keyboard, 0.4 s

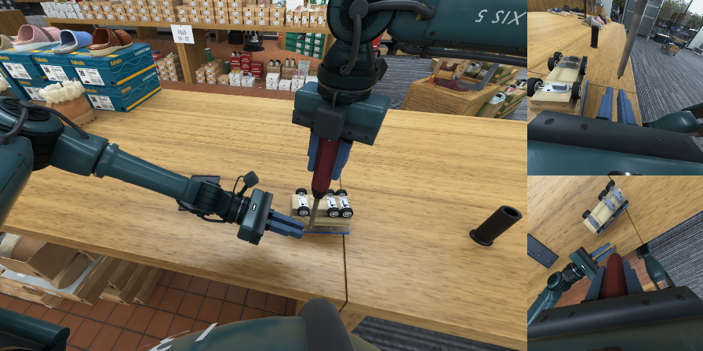R 99 231 276, 0 100 -1, 85 0 -52, 29. L 74 415 282, 94 27 -21, -22 0 -98, 9. Base. Head 13 42. Camera 507, 0 67 74, 100 0 0

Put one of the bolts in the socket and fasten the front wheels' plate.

R> a1 r7 w19 q5 x29 L> a20 f1 w7 k2 q3 j2 z3
